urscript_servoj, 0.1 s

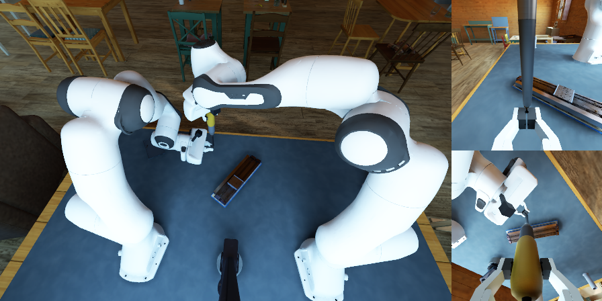R joints 11 20 44 94 -15 71 15, 482 123 353, 0 0 -100, 68 -73 0, 34. L joints 12 24 -6 139 94 83 17, 481 133 134, 0 -99 -15, -100 0 0, 2. Camera -87 7 904, 58 5 -81, 9 -100 0
servoj([0.2003, 0.3561, 0.7610, 1.6481, -0.2575, 1.2386, 0.2605]) # right
rq_move(147) # right
servoj([0.2014, 0.4171, -0.1119, 2.4252, 1.6345, 1.4408, 0.3046]) # left
rq_move(249) # left

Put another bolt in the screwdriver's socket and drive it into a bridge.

servoj([0.2005, 0.3553, 0.7611, 1.6465, -0.2572, 1.2406, 0.2610]) # right
rq_move(255) # right
servoj([0.2013, 0.4153, -0.1121, 2.4252, 1.6330, 1.4418, 0.3072]) # left
rq_move(254) # left
